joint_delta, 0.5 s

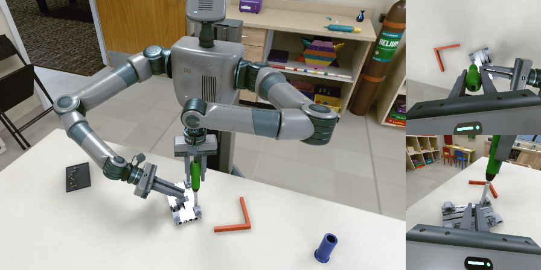R joints 77 32 -99 99 -42 37 -76, 527 72 61, -24 85 -46, 96 28 1, 10. L joints 101 35 -89 112 -79 93 -77, 541 139 192, 0 0 -100, 43 -90 0, 36. Torso joints 604. Base. Camera 1135 379 889, -73 -27 -63, -35 94 1

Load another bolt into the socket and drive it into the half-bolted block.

R500498496497497500501501 L494500498498494496497490 B500500500
